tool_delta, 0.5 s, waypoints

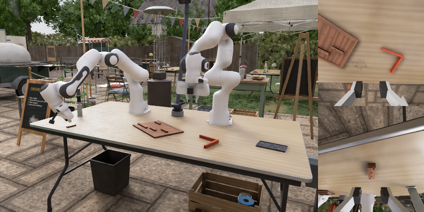R -632 455 1621, 33 87 37, -75 0 66, 34. L 202 280 1445, 0 100 0, 90 0 -43, 30. Camera 511, 0 21 98, 100 0 0

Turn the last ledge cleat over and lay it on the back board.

R518502531500500500500 L500500500
